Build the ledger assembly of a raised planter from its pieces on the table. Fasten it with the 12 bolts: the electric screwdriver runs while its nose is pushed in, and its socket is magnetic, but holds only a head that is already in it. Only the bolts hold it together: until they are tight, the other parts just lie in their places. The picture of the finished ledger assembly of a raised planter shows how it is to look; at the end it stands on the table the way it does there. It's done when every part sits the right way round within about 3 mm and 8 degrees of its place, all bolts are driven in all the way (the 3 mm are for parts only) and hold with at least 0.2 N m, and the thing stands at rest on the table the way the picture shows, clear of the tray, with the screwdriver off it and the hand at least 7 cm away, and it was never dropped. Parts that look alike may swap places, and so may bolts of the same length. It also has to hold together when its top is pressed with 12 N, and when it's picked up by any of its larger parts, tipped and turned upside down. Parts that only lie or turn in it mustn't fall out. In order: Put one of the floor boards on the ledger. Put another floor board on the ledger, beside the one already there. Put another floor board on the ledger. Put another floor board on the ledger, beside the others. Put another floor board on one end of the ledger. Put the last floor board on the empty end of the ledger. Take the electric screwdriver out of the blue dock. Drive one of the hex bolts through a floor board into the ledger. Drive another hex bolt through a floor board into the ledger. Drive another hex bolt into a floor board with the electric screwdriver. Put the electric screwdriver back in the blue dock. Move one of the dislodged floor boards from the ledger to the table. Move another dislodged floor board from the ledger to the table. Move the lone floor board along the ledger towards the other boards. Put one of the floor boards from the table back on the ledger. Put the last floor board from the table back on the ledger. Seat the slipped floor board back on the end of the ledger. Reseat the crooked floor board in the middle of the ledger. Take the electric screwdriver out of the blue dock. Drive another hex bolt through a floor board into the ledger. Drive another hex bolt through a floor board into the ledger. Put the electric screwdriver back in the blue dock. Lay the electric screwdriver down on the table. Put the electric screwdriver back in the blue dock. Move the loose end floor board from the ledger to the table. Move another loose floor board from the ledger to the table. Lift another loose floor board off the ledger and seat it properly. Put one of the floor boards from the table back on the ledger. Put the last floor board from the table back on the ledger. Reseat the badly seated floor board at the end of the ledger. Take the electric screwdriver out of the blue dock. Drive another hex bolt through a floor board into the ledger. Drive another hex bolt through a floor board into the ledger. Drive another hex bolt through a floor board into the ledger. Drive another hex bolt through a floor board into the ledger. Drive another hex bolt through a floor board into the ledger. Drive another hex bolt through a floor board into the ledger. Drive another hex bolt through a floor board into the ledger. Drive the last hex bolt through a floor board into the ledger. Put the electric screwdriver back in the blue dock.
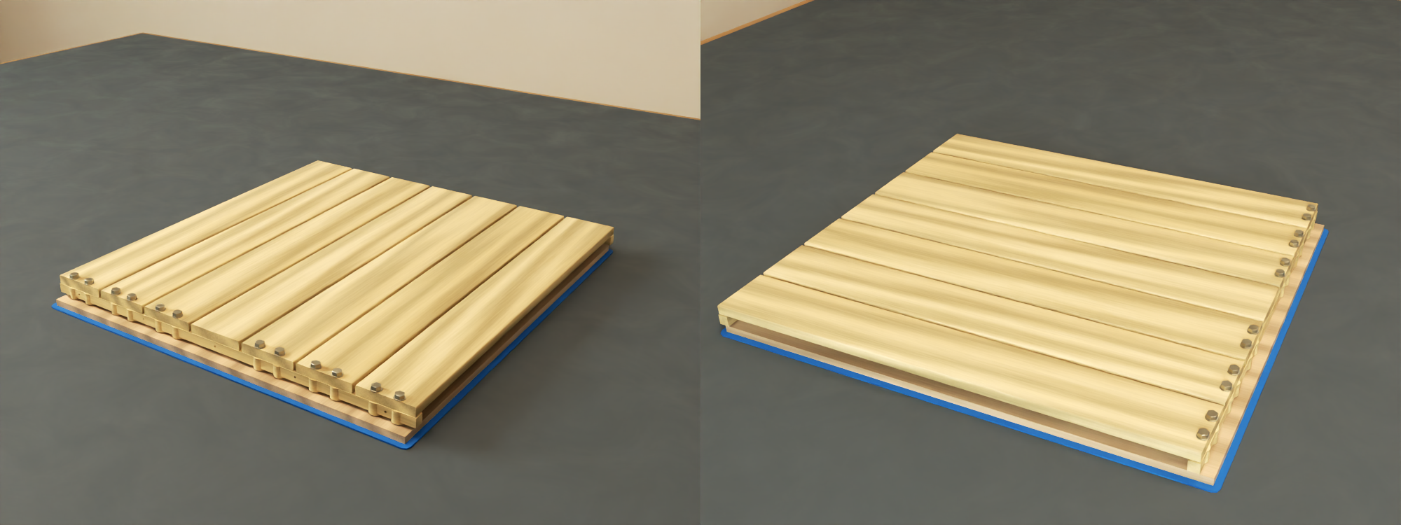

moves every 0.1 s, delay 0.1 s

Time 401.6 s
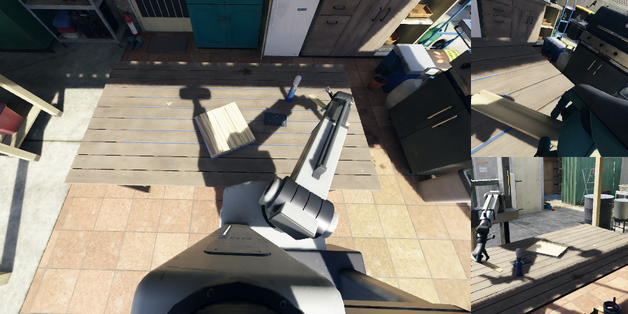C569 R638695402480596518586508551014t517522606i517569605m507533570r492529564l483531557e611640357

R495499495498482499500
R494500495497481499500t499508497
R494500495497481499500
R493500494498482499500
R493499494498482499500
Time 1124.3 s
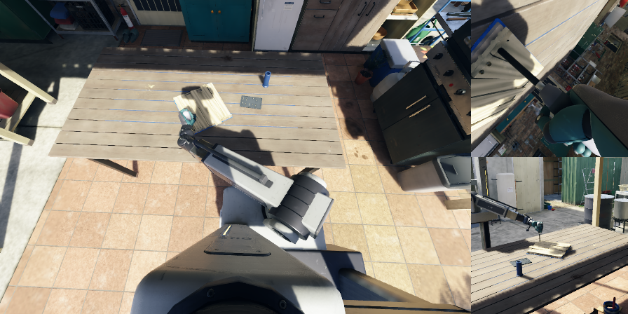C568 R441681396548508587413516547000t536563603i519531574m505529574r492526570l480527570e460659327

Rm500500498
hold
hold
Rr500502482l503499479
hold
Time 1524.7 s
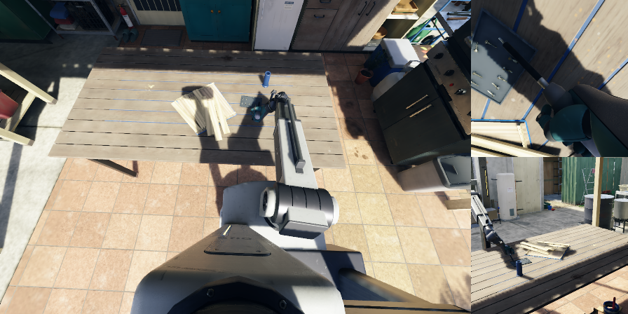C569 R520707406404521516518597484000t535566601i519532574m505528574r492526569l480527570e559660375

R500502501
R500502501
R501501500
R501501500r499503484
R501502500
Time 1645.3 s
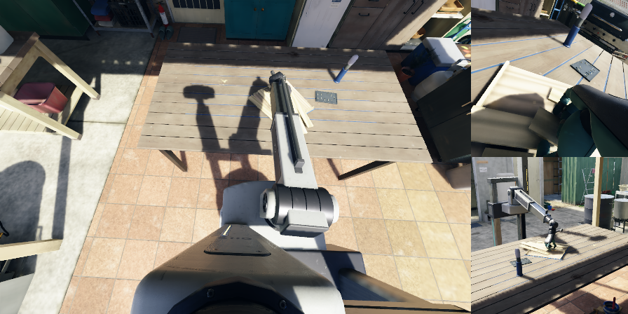C569 R581715450489597519598507521021t516520605i516577605m506536587r491532579l482532571e558658407

Rt501504499i501495500
Rt501505499i501495500
Rt500501500i500499500
Rt500504499i500496498m500499498r500499497l501500498
Rt500508498i501493497m500498496r500499496l502499496
Rt500509498i501491497m500498496r500499496
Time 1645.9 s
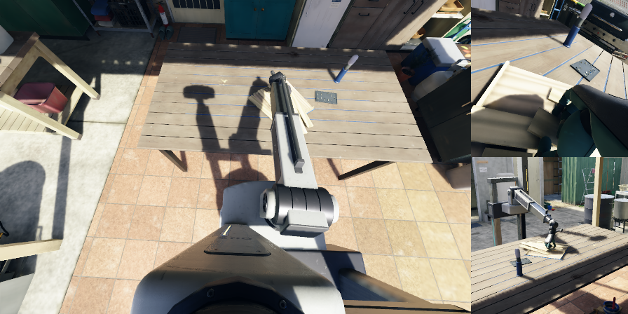C569 R581715450489597519598507521016t517523605i517573605m507535584r491531576l483531568e558658407

R500501501t501509497m500498496r500499496l502499496
Rm500498496r500499496l502499496
Rm500498496r500499496l501499496
R501502500m500499496r500499496l501499496
Rm500499496r500499496
Rm500499496r500499496l501500497
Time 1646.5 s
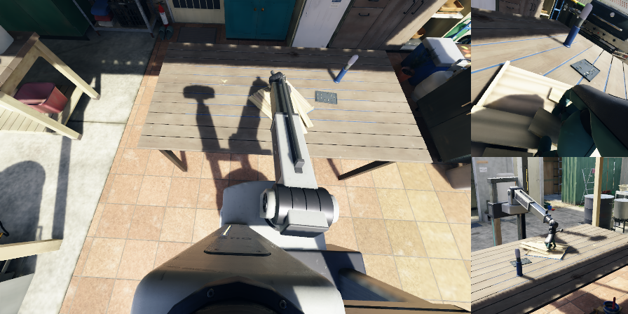C569 R580715450489597519598507521015t517523604i517573605m507532578r492530571l484530562e558658408

Rm500499496r500499496
Rm500499496r500499496l500501499
Rm500500497r500500496l500501499
R501501501m500500498r500500496l500501499
R501500501m500501498l500501499
Rr500500497
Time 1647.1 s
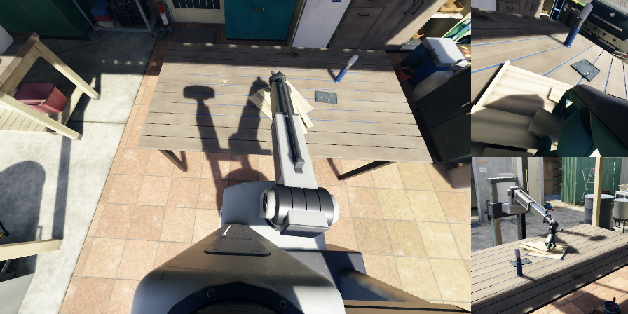C569 R581715450489597519598507521014t517523604i517573605m507532572r492529566l483531557e558658408

Rt500509497m500501498r500500497
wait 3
R501500501
R500500505
R499500508
R498500510
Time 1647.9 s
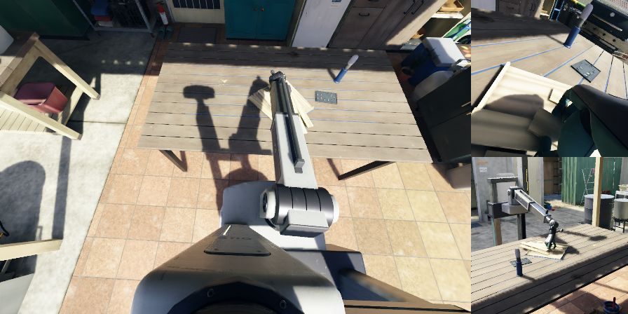C569 R580715452489597519598507521015t517523605i517573605m507532570r492529564l483531557e558658409

R497500512501500500500
R497500514504500501500
R497500516506500501500
R496500517508500502500
R496500518509500502500
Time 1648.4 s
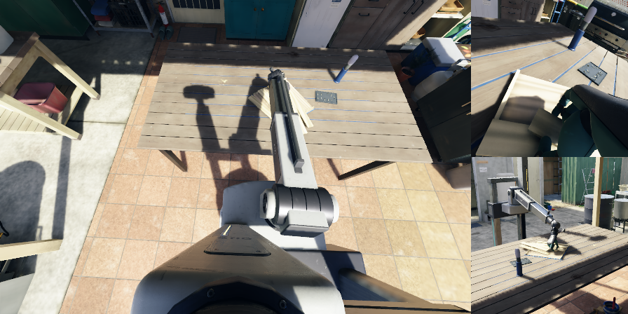C569 R578715460487595527597507521015t517523605i517573605m507532570r492529564l483531557e557659414

R497500518509501502500
R497500519509501502500
R497501519509501502500
R497501518509501502500
R497500517508500502500
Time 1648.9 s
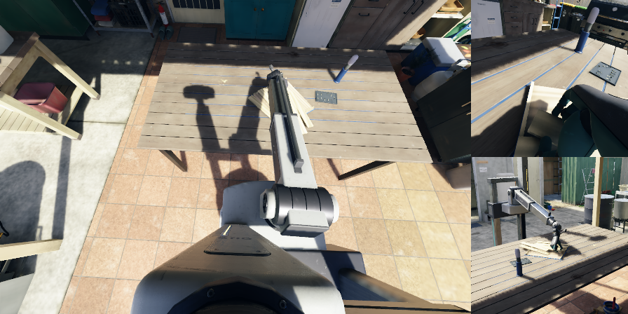C569 R576715472484589543597508521013t516524604i517572605m507532570r492528564l483531557e556662417

R497500516507500501500
R497499514505500501500t501508497i501491497
R497499512504500501500
R498500510
R499501507
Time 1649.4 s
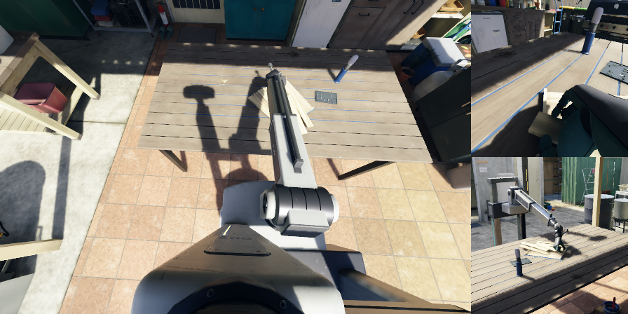C569 R575715478483585549597507522012t517525604i517572605m507532570r492528564l483531557e555664421

hold
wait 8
R500501501
Rt500505499i501494498r500500499
Rt500501500i500499500r500500499l500500501
R501501500t500499500i500501500r499500500l499500500
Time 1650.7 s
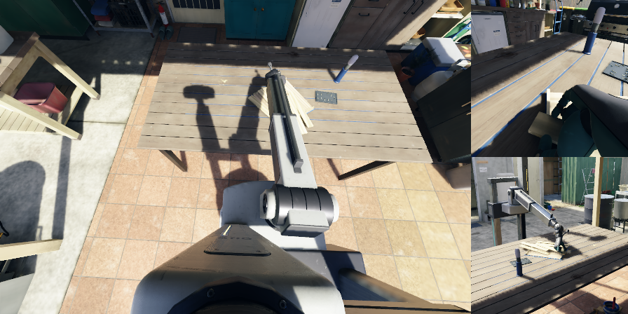C569 R574715479483585549597507522012t517525604i517572605m507532570r492528564l483531557e555665422

Rr499500500l501500500
Rt500498500i500502500r501500500l501500500
Rr501500500l501500500
Rt499496502i499504500
Rt499495502i499505500m500501507r499501505l500500506
Rt499495502m500502509r499501507l499500507
